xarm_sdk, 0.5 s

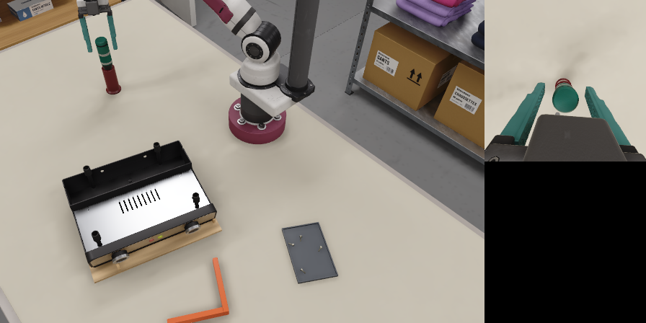R 245 -411 169, 17 28 -95, 87 -50 0, 60. Camera 692 695 970, -44 -48 -76, -75 66 1
arm.set_servo_cartesian([244.6, -411.1, 169.0, 179.8, -18.9, 60.1])
arm.set_gripper_position(641)

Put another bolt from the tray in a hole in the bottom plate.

arm.set_servo_cartesian([265.5, -382.5, 231.6, 180.0, -18.6, 65.4])
arm.set_gripper_position(130)
